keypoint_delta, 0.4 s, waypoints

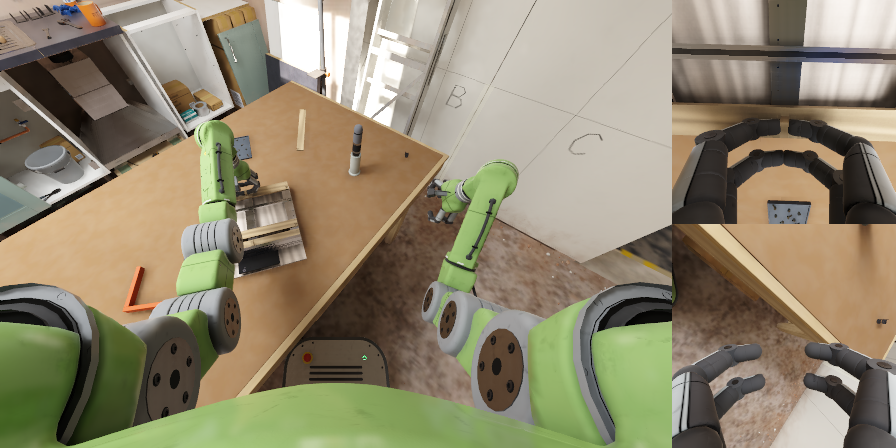R 321 616 458, -14 91 40, 2 -40 92, 42, tips 18 -29 131, 18 29 131, -18 28 130, -18 -28 130. L -326 649 549, -2 99 12, -96 2 -29, 2, tips 18 9 130, 18 -9 130, -18 -6 129, -18 6 129. Base. Head 0 58. Camera 1446, 0 85 53, 100 0 0

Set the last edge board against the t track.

R500500500500502496500498504t500500500m500500500r500500500 L501498500504500502496500499t500494496i500511494m500509495r500491495
